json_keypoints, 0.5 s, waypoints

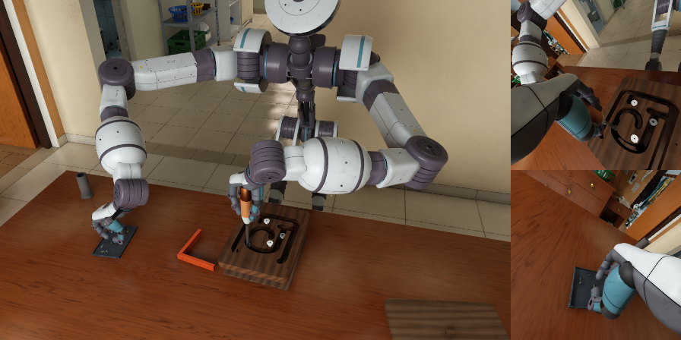R 716 -494 29, 0 0 -100, -23 -97 0, 8, tips 24 38 133, 26 79 135, 9 54 93. L 669 -43 207, 7 0 -100, 59 81 4, 25, tips 21 -32 153, 34 -77 154, 9 -78 154. Base. Camera 1540 242 971, -79 -23 -56, -27 96 -2
{"right": {"points": [715.9, -494.1, 149.4, 719.6, -480.2, 29.4, 713.1, -507.8, 29.4], "thumb": [24.1, 37.8, 133.4], "index": [26.3, 78.9, 135.0], "middle": [8.7, 54.1, 92.6]}, "left": {"points": [660.4, -42.5, 327.2, 681.8, -24.5, 208.4, 655.6, -60.6, 206.6], "thumb": [20.7, -32.4, 153.0], "index": [34.1, -77.0, 154.3], "middle": [8.8, -77.8, 153.8]}, "base": [0.0, 0.0, 0.000]}

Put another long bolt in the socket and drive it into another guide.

{"right": {"points": [716.1, -494.2, 149.2, 719.8, -480.3, 29.2, 713.3, -507.7, 29.2], "thumb": [24.2, 37.9, 133.4], "index": [26.3, 79.0, 135.0], "middle": [8.7, 54.3, 92.5]}, "left": {"points": [660.8, -42.6, 321.4, 677.4, -30.5, 202.2, 659.8, -54.7, 201.1], "thumb": [22.5, -59.3, 145.1], "index": [31.9, -65.4, 150.4], "middle": [8.2, -63.0, 147.5]}, "base": [0.1, 0.0, 0.000]}
